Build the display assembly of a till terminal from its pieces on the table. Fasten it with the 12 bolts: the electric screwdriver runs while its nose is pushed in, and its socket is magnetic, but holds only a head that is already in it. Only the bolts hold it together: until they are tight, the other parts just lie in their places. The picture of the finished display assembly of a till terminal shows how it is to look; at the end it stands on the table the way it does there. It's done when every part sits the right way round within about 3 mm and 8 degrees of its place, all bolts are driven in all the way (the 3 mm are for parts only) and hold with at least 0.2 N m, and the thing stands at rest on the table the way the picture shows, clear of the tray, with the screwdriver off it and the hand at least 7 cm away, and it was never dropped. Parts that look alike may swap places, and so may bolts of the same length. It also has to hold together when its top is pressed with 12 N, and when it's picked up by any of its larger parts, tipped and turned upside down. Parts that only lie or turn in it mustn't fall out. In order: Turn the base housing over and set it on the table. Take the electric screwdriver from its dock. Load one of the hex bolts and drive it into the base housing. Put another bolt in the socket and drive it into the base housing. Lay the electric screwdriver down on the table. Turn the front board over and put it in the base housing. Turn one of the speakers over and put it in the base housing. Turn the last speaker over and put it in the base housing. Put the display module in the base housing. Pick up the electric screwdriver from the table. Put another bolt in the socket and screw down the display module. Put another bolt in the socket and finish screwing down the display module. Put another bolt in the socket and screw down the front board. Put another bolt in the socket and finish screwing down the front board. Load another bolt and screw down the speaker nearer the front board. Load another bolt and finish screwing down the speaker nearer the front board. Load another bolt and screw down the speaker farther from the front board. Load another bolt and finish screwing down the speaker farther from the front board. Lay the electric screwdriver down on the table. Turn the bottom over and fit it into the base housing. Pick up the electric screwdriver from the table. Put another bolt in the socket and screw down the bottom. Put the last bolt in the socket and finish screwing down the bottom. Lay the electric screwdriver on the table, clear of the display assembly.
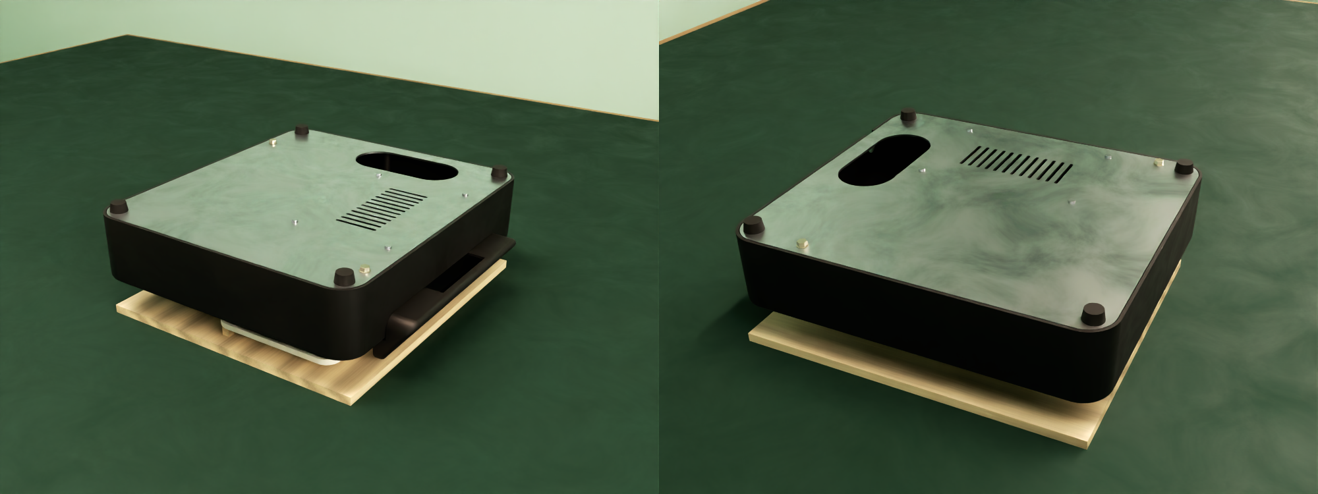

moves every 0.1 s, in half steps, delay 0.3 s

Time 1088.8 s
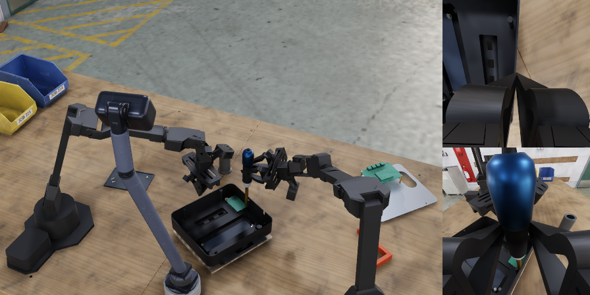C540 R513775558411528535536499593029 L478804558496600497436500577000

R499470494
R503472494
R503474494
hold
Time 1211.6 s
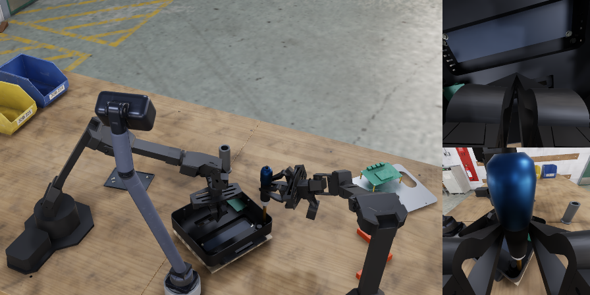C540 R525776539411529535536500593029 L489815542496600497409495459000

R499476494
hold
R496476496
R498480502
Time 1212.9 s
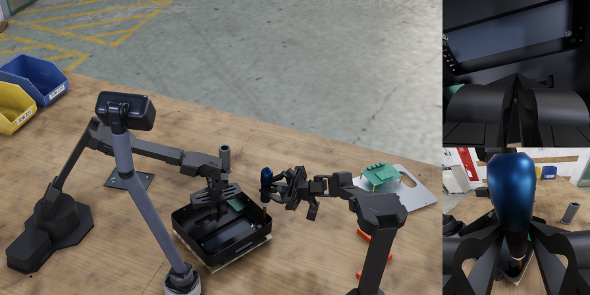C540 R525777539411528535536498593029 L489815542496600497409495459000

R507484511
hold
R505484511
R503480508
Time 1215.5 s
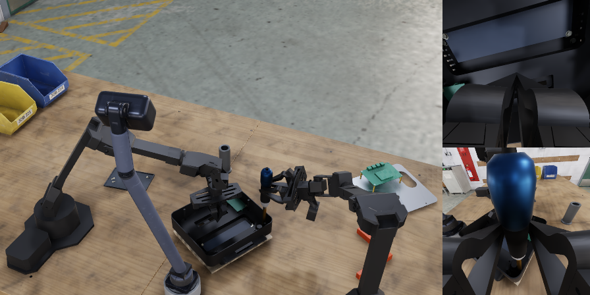C540 R525777539411528535536498593029 L489815542496600497409495459000

R504488498 L506476501
R504490496
R504494496
hold
R502496496
R502498496
R502500496
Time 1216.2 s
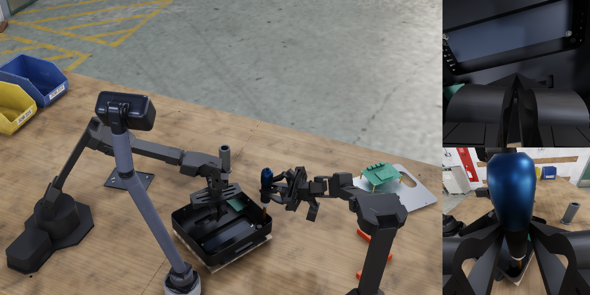C540 R525777539411527535536498593029 L489815542496600497409495459000

R502500496
R502500496
R500502496
R500504496
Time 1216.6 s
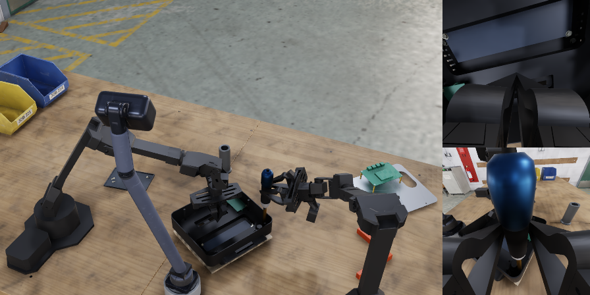C540 R525777538411527536537498593029 L489815542496600497409495459000

R502504496
R502506496
hold
R502508496
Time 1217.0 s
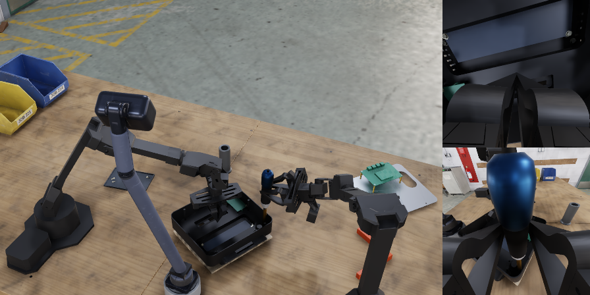C540 R525778538411526536537497593029 L489815542496600497409495459000

R500510496
R500512496
R500514496
R501514494
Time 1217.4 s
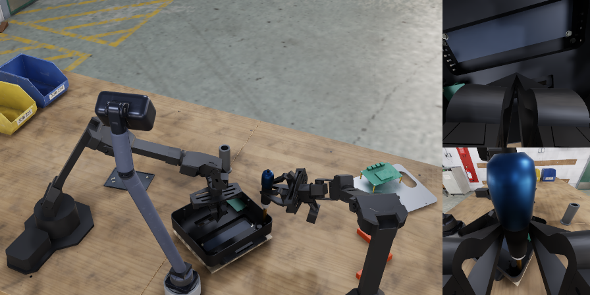C540 R525778538411526536537497593029 L489815542496600497409495459000

R501514494
R501514494
R499516494
R498516496496498496500
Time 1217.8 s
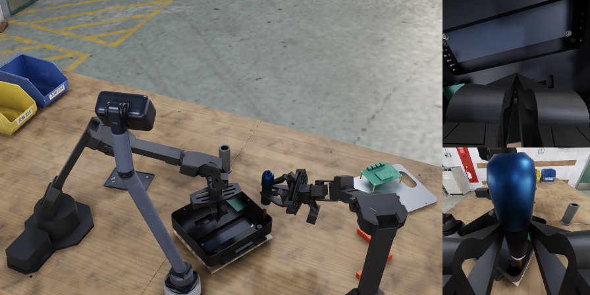C540 R525778538411526537537496593029 L489815542496600497409495459000

R498514500
R498514502494498495500
R498514504
hold
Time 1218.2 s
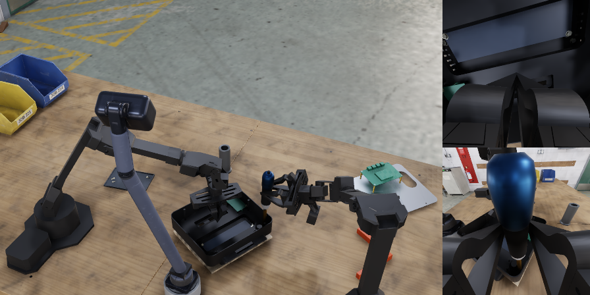C540 R525778538411525537537496593029 L489815542496600497409495459000

R498514502
R498514502497498494500
hold
R496516502497498494500
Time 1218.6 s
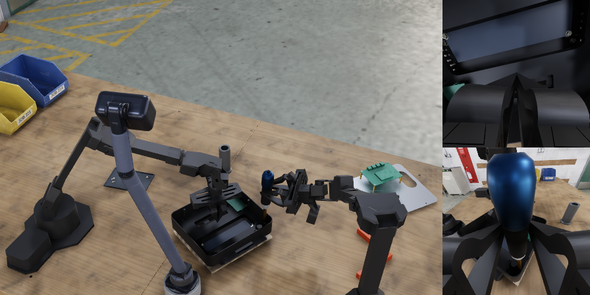C540 R525779538411526536537497593029 L489815542496600497409495459000

R498514502497498494500
R498516502497498494500
hold
R498516500
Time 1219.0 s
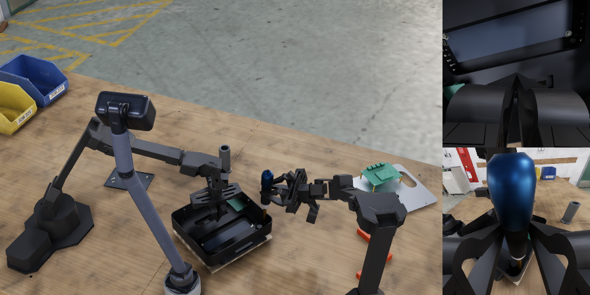C540 R525779539411527536537498593029 L489815542496600497409495459000

hold
L506482501
L508494499
L508506499
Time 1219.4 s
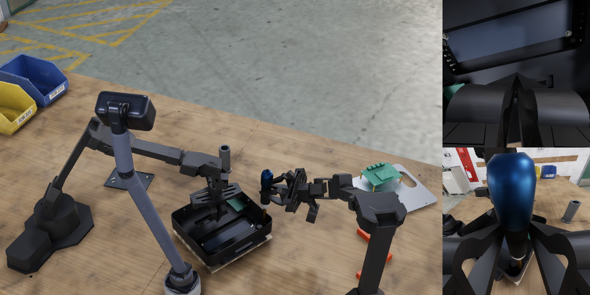C540 R525779539411528536537499593029 L489815542496600497409495459000

L506510499500500496500
L502512498
L500510498
L498508498502500500500
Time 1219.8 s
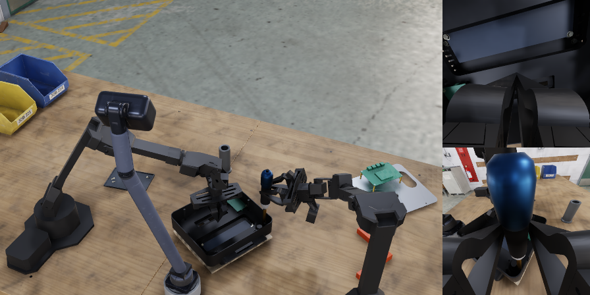C540 R525779539411528536537499593029 L490816542497600497409496459000

hold
hold
hold
L498504498500500500500
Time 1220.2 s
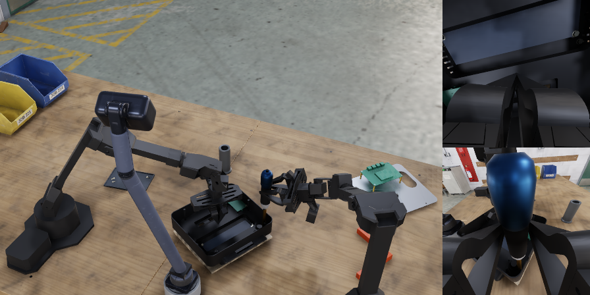C540 R525779539411528536537499593029 L490818542497600497409497459000

hold
hold
hold
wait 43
R498506498
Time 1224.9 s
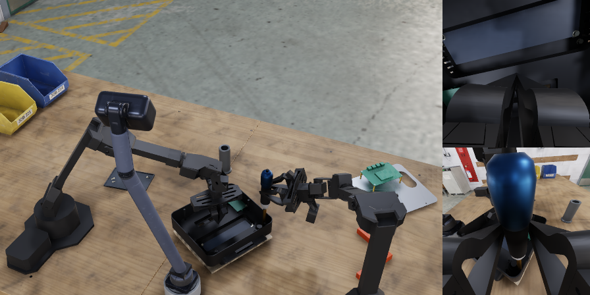C540 R525779539411528536537499593029 L490818542498600498409497459000

R498486500504500496500 L500504496
R496466502508500499500
R496452504512500501500
R496446504514500503500
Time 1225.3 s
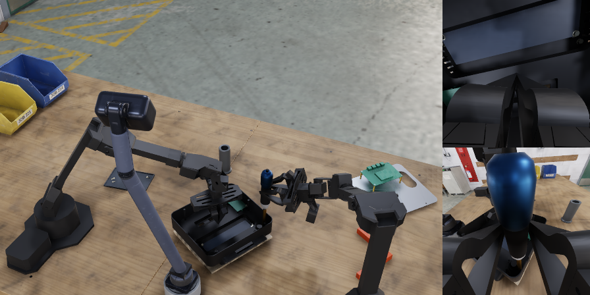C540 R525779539411528536537499593029 L490818542498600498409497459000

R497440506
R498434504512500505500
R498436502508496505500
R498438498502492502500 L502490496498500498500
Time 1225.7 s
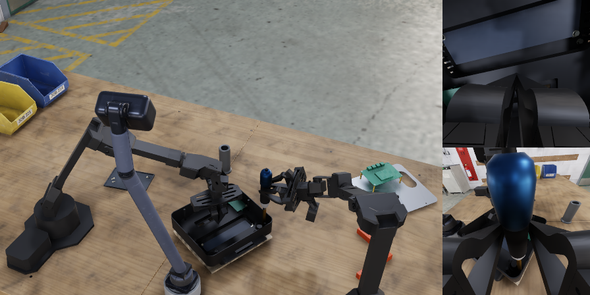C540 R524778539411529535537498593029 L490818542498600498409497459000

R498428498 L510452497499500494500
R500412502 L512416497499500490500
R498388504 L514390497
R494378516 L512374497
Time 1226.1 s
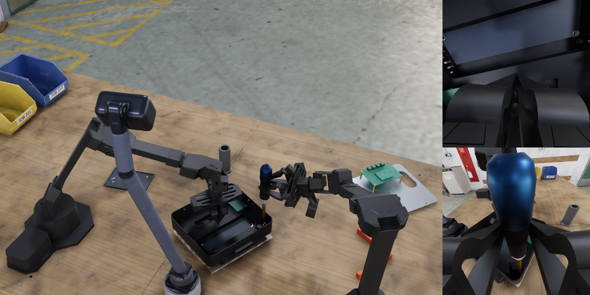C540 R524774539410528534535500594029 L490818542498600498409497459000

R486388537 L508370501499498488500
R478406554 L493384511499490490514
R473422566 L467408529499474492508
R473436570 L442434552499458492508
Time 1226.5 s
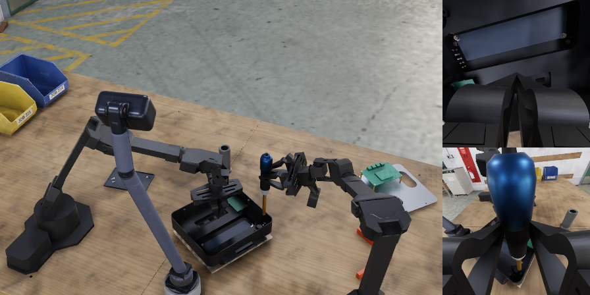C540 R524763540410529532534502594029 L490810542497600498409496459000

R475436570 L416460574501444494500
R477436568 L405476587501436494500
R479436566 L400482590501432494500
R480436562 L400486588501432494500
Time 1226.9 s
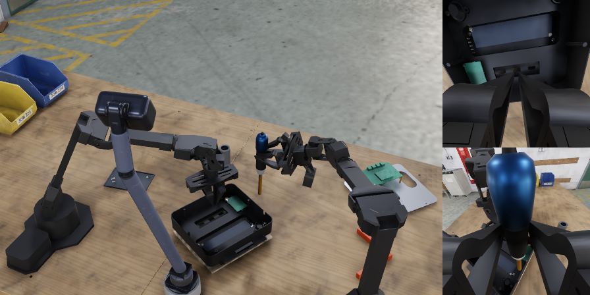C540 R521753549410528532534500594029 L486799545498600497414497449009

R480436556 L401492586500432496500
R481438552 L401498584500434496500
R481440548 L401502586502434496500
R481442544 L401506586503434494500
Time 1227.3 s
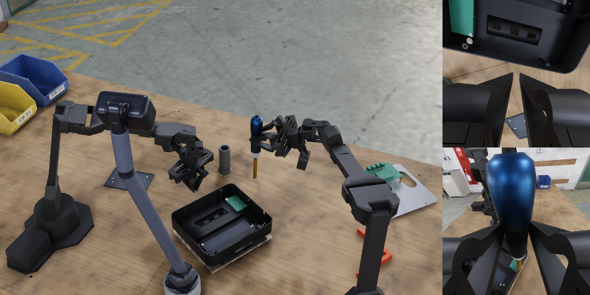C540 R518747560410529533534500594029 L470799559498600497439497421009

R482444538 L401510584503432494500
R482446534 L401516582502434496500
R485450531 L403520579502434496500
R485456525 L405524579502434496500
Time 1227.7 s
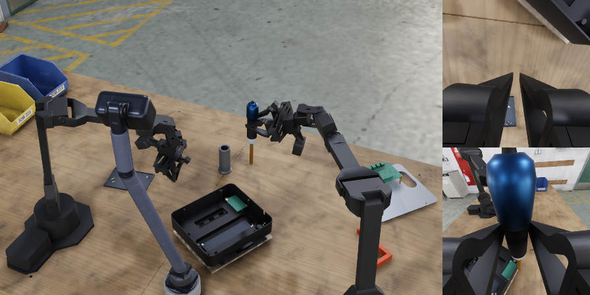C540 R516741569410529533534500594029 L454802573498600497473496404009

R490466517 L407528581502434496500
R491474509 L407534583502436496500
L409540579502438498500
L420544570500444500500
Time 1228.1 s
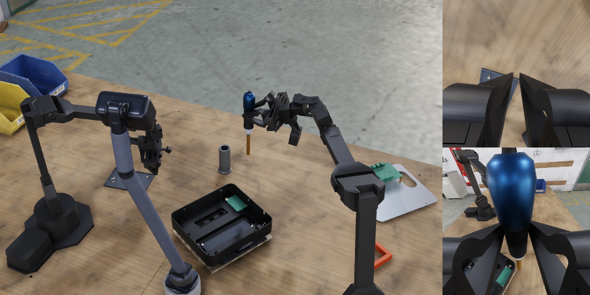C540 R514738575410529533534500594029 L438807586499600497511497401009

L438544552500456500500
R496470496 L458546536500470500500
L478540518
R496470496 L491532509
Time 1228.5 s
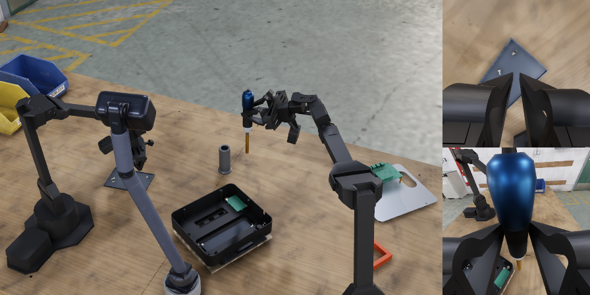C540 R513739577410529533534500594029 L423814599500600497545497411009

hold
hold
hold
hold
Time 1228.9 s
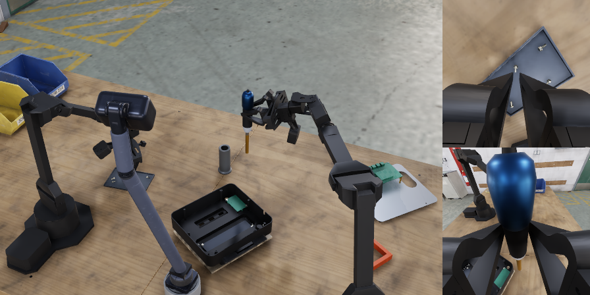C540 R513739577410529533534500594029 L418821604500600497555497417009

hold
hold
hold
hold
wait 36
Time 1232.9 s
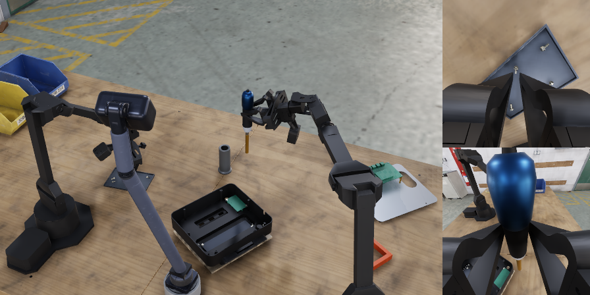C540 R513739577410529533534500594029 L418822604500600496556497417009

L502498502
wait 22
L502500502
R499466492 L502506504502502500500
R499462488 L500514504502504500500
L500518504
L500516504
L500512504
R499460488 L500510502
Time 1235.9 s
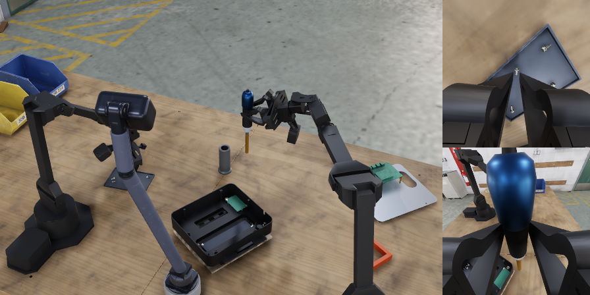C540 R513739577410529533534500594029 L418823604500600497555498416009

hold
L500504502
hold
R499460488
